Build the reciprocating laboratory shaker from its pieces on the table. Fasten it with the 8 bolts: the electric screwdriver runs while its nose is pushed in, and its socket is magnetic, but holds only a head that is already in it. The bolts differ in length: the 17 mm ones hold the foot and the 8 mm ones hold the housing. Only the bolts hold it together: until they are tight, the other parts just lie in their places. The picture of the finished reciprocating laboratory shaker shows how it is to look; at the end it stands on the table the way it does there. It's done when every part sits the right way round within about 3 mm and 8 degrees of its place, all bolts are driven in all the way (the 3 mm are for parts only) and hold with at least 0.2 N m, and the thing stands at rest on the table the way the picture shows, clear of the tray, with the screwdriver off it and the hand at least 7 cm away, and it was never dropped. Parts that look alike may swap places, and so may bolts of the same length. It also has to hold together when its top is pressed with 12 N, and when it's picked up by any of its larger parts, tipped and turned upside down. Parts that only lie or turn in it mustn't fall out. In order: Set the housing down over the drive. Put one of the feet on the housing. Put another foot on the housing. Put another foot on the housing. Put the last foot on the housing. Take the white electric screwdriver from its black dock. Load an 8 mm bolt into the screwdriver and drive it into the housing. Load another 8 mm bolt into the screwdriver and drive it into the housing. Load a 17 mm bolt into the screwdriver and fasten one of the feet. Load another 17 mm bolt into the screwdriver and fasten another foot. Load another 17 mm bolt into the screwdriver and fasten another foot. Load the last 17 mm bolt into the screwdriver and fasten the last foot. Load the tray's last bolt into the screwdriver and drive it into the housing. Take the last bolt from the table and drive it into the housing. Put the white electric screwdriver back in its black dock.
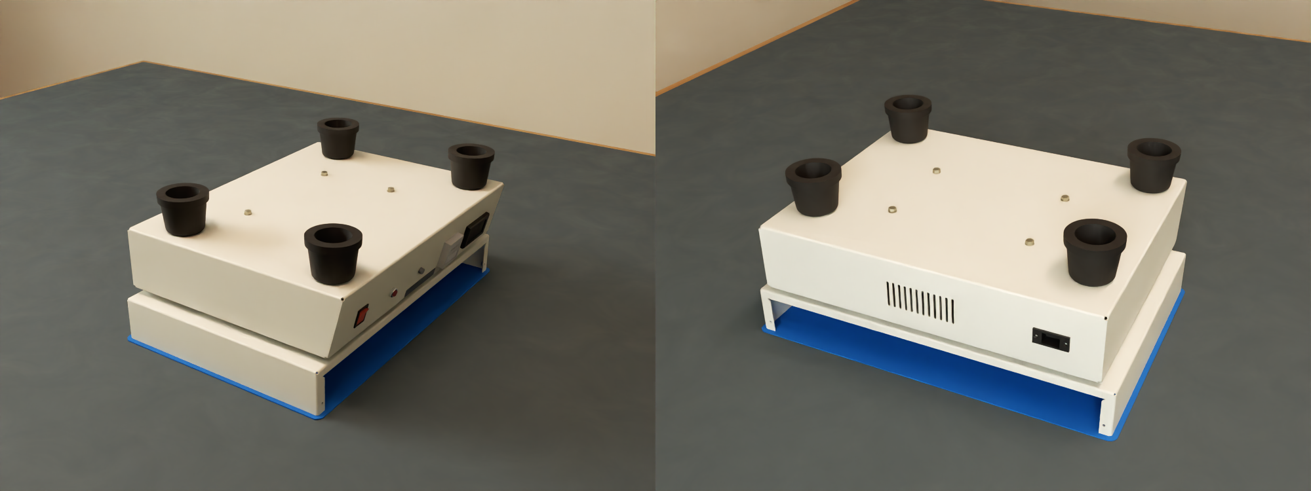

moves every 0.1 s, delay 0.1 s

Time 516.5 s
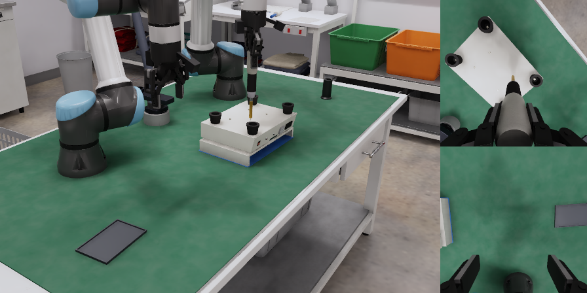C525 R469606544501600500445501417085 L527599617501600499519499402034

hold
hold
hold
hold
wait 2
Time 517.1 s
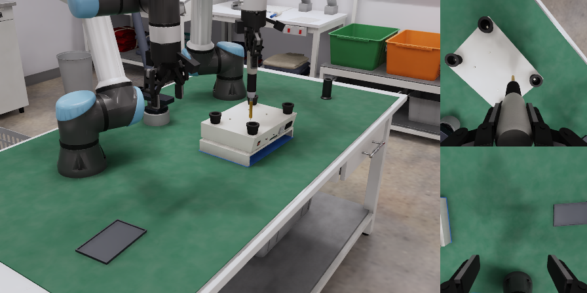C525 R469606544500600500445500417085 L527599617501600499519499402034

hold
L499500500
L498503500
L496505500
L496506499
L497505499
